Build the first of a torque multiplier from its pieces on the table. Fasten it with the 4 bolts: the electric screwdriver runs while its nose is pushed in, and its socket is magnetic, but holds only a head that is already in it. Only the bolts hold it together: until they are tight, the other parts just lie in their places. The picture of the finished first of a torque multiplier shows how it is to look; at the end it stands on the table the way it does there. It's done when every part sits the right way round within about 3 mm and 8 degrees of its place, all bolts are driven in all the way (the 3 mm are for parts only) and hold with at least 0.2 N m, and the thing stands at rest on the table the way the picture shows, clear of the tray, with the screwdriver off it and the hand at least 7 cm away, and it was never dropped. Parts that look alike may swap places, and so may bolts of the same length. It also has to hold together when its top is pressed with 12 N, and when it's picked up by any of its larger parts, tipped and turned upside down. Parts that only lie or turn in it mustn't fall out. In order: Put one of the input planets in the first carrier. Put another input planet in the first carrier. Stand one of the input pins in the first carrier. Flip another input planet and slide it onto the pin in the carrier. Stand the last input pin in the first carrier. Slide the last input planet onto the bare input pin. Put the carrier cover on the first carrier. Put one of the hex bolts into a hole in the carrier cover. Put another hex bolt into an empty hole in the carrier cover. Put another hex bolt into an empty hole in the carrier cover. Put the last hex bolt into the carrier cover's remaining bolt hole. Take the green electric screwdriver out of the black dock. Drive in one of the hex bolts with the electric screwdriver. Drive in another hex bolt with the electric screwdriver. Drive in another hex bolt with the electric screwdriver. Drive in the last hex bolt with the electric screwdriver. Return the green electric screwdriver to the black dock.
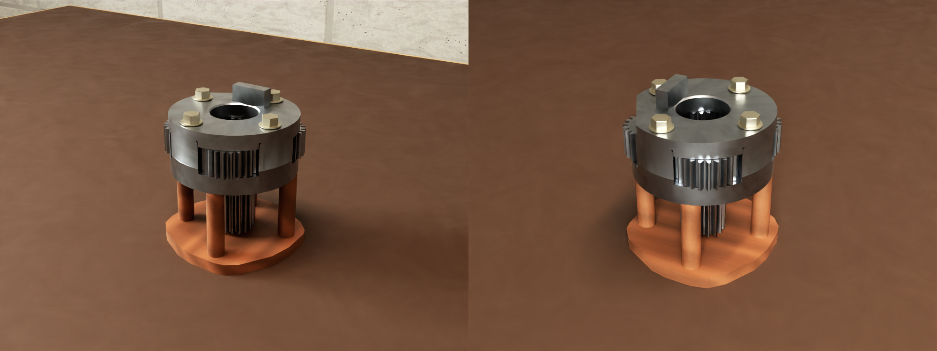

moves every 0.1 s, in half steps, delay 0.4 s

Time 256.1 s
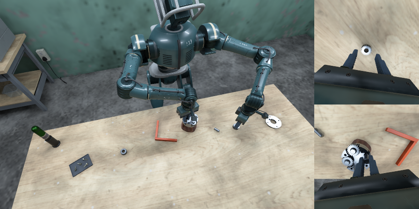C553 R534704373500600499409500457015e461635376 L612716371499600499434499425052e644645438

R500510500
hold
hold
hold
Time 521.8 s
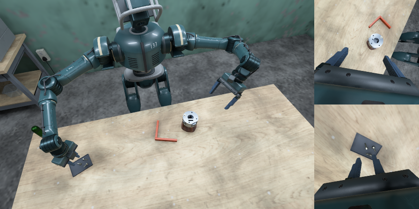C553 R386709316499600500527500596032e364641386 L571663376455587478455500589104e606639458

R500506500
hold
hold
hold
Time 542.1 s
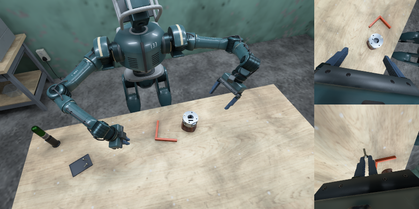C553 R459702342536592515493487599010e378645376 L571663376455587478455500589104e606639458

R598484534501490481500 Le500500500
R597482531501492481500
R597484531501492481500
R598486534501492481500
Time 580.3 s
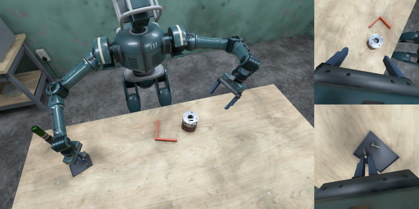C553 R384725323501600500493500400010e360656394 L571663376455587478455500589104e606640458

R541438517502518494500
R571456528505532491500
R592474534509542488500
R600482536511546487500
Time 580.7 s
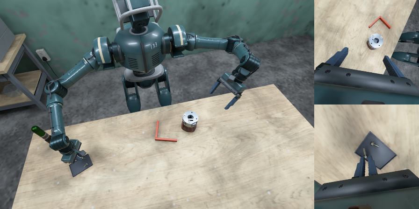C553 R386717324502600500490500400010e359652394 L571663376455587478455500589104e606640458

R600484536511546487500
R598484536511546487500
R598482536513546488500
R597482538516546487500e520506482
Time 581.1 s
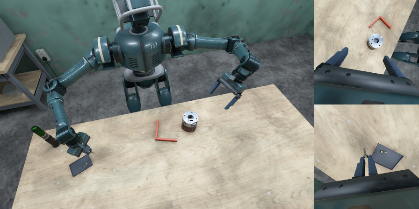C553 R404710331510599503462507408010e359653393 L571664376455587478455500589104e606640458

R597482538517546489500
R597480538517544489500
R598478536519544490500
R596478535521544490500
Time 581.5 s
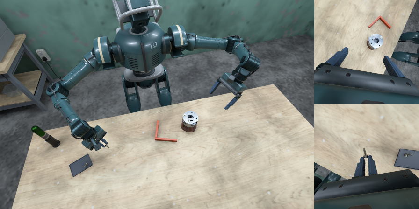C553 R426706339522597507434520428010e363655390 L571663376455587478455500589104e606640458

R596476535521544490500
R597476538521544490500
R597478538522544491500
R596478535524542492500e548510475
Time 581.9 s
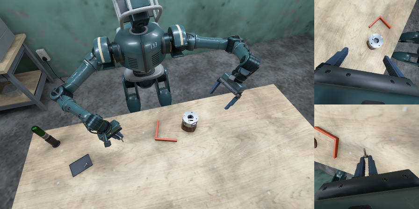C553 R448701348532594512416534458010e370658385 L571663376455587478455500589104e606640458

R596478533526542493500
R596476535525542494500
R597478538527540495500
R597480538528540493500
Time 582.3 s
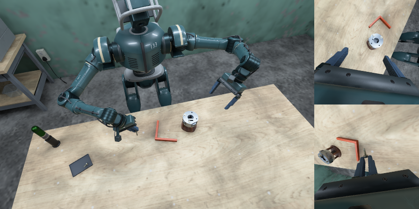C553 R469696356542590515410543494010e380661379 L571663376455587478455500589104e606639458

R598484536530540494500
R600486536532538495500
R600488536532536495500e568512489
R596492535531536496500
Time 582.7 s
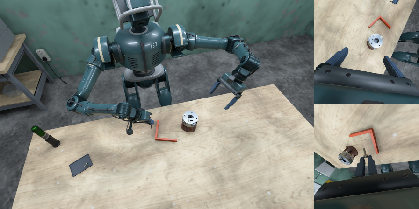C553 R491691365551584519416544531010e394665374 L571664376455587478455500589104e606639458

R596492535533536497500
R597494538534536495500
R597496538534534495500
R597498538535532498500
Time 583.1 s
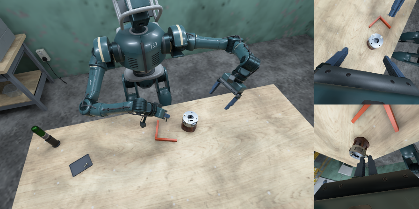C553 R513689373559577523430535563010e410668372 L571664376455587478455500589104e606640458

R591502536535530498500
R581514530532528499500
R560524522524520498500
R530528511511510498500
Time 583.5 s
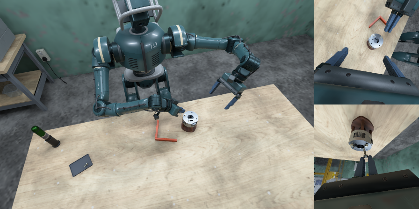C553 R535687381567569527450516585010e427672374 L571663376455587478455500589104e606640458

R508524501
R501512498
hold
hold
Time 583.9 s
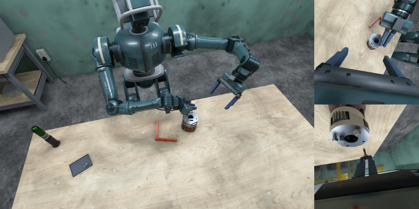C553 R549692387572563528464500593010e437677379 L571663376455587478455500589104e606640458

hold
hold
hold
hold
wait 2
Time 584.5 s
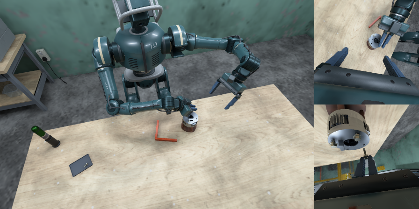C553 R549693386572563528464500593010e437678380 L571663376455587478455500589104e606640458

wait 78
R499504502
R499508504
R499510502
R500508500
R500506500
R500504500503502499500e494500500
R500504500505502493500
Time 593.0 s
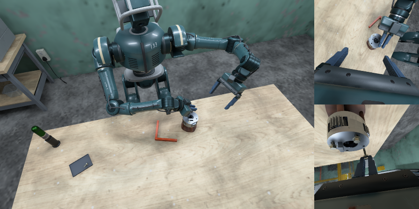C553 R548695387572563528464500593010e436678380 L571663376455587478455500589104e606640458

R498502499506500483500
R496500499508500477500
R494500500509500476500
R494500500509500476500
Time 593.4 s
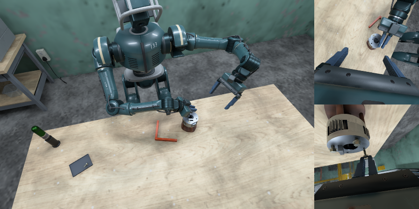C553 R548696387574561528465499594010e435679381 L571663376455587478455500589104e606639458

R494502500508498477500
R494502500509498480500
R494502498509500480500
R494504498508500479500
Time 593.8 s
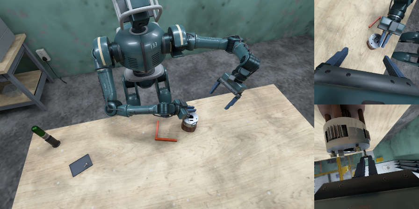C553 R547696386584545532465500594010e430687386 L571663376455587478455500589104e606639458

R494504498508500479500
R496504499507500486500
R498508499
hold
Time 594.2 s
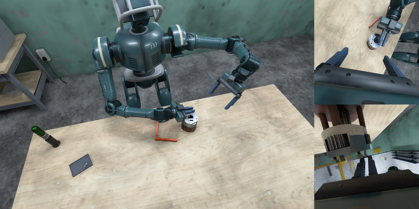C553 R546696386589529535464500593010e427693392 L571663376455587478455500589104e606639458

R500504500
hold
hold
hold
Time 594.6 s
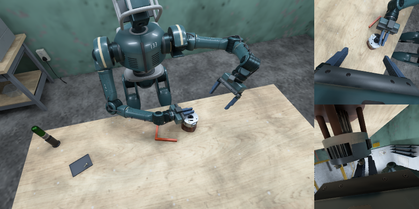C553 R546698386591522535464499593010e427696395 L571663376455587478455500589104e606639458

R500500500500500500514
R498498499500500500507
hold
hold
hold
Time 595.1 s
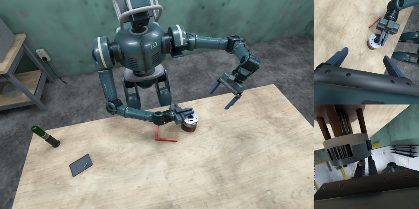C553 R546698386591522535464499593013e427696395 L571663376455587478455500589104e606639458

hold
hold
hold
hold
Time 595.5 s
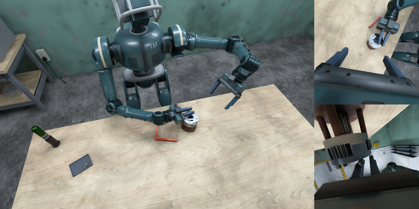C553 R545698386591522535464499593017e427696395 L571663376455587478455500589104e606639458

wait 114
R500498500
R496486499
R487472495
R470454489
R454446481497500501515
R434462471493500506500e441474468
R417484465491498514500
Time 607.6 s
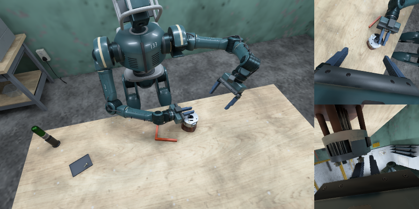C553 R544694385591522535464499593017e426695394 L571663376455587478455500589104e606639458

R409504463487496519500
R410516461484496520500
R409520458484496522500
R409520458484496522500
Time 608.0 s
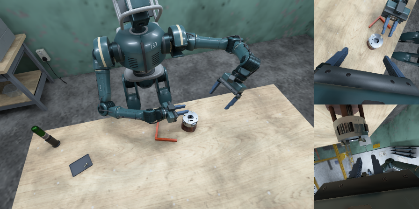C553 R530686379589529534464501593032e413690387 L571663376455586478455500589104e606639458

R406520459484496522500
R406520459484496522500
R406522459485494522500
R406520459485494522500
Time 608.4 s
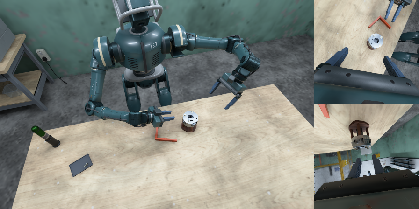C553 R509690370583547532461507592032e399684384 L571663376455586478455500589104e606639458

R407520457485494522500
R406520459485494522500
R406520459485494524500
R406520459485494524500
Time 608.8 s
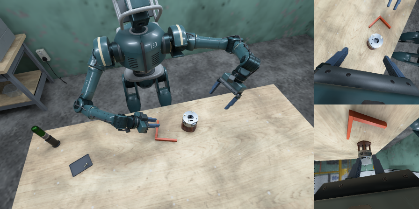C553 R488695361572563528456511589032e386677384 L571663376455586478455500589104e606639458

R406520459485494522500
R404518459485494522500
R404516459487494523500
R404516459487492525500
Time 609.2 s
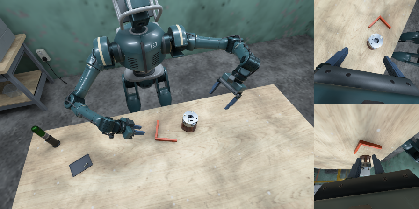C553 R467699352559578522450513586032e377670385 L571663376455586478455500589104e606639458

R404516459487492525500e477470504
R404518459487494523500
R405516457487492523500
R405516457489492524500
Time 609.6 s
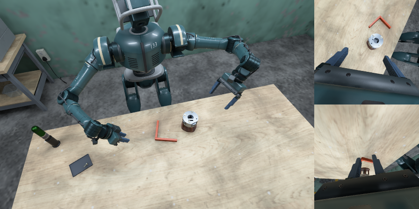C553 R445703343543589516443513581032e371664387 L571663376455587478455500589104e606639458

R405516457488492526500
R404516459488492526500
R403514458489492524500
R407516457489492524500
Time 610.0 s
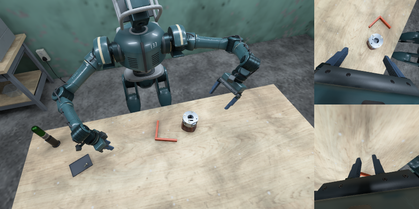C553 R424706333526596509437509577032e367659388 L571663376455587478455500589104e606639458

R420528462490494522500
R438534471492496516500
R467534486
R491526497499500504500
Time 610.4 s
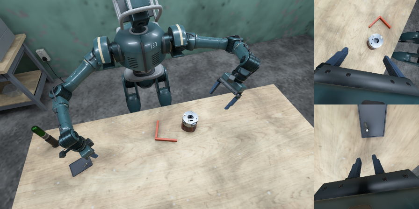C553 R403710324507600502431503572032e365657389 L571663376455587478455500589104e606639458

R500514500
hold
hold
hold
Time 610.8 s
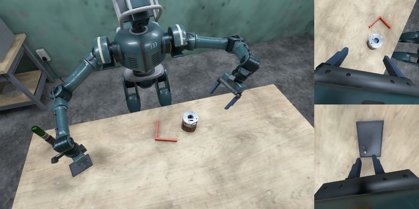C553 R394717320499600499429500571032e366658389 L571663376455587478455500589104e606639458

R500500500
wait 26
R500500500500498500487
R500504500
R503510499
R504518499500498500500
R502522501e501500498
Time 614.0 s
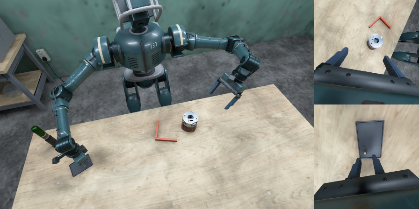C553 R394717320499600499429500571031e366659389 L571663376455587478455500589104e606639458

R500522500500498500500
R500518500
R502518501
R500516500
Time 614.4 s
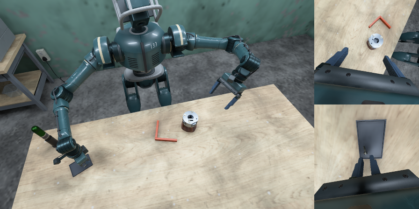C553 R395720320499600499428500569019e367659388 L571663376455587478455500589104e606639458

R500512500
hold
hold
R500500500500500500481
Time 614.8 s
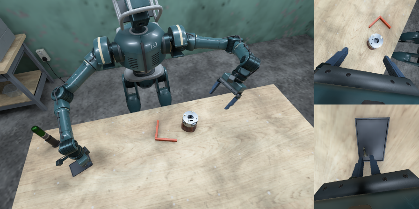C553 R395724319499600499428500569019e367660388 L571663376455587478455500589104e606639458

hold
hold
hold
hold
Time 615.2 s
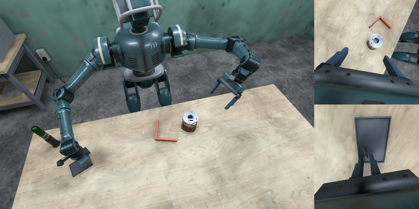C553 R395725320499600499428500569018e367661388 L571663376455587478455500589104e606639458

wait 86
R500494500
R500482500
R506462502501500498500
R517440506501502496500
R539434514503504492500
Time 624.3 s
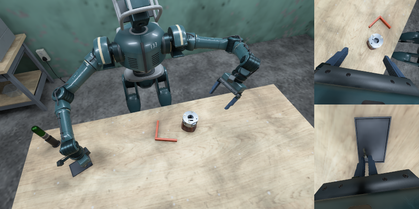C553 R395725320499600499428500569010e367660388 L571663376455587478455500589104e606639458

R569448527505506487500
R589464535507508486500
R598474536508508484500
R598478536509510482500
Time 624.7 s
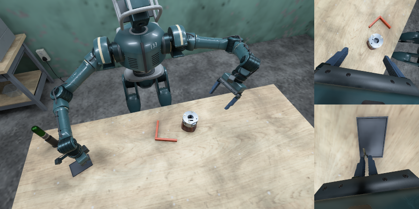C553 R398715320501600499428501570010e366657388 L571663376455587478455500589104e606639458

R597476538509510482500e517506487
R599476538511508483500
R600476536511508483500
R598478536509508482500
